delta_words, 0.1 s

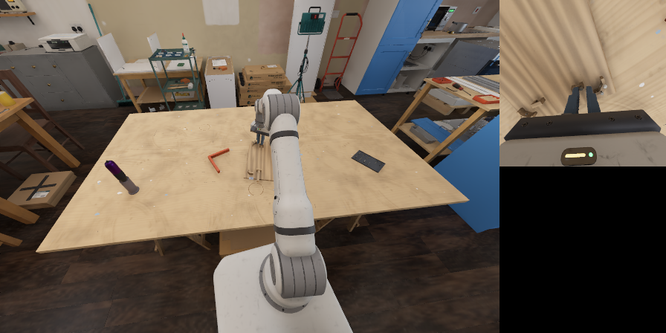R 62 633 766, 0 100 0, -91 0 42, 13. Base. Head -14 48. Camera 675, 0 74 67, 100 0 0

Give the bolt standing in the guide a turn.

R right 0 ccw 10
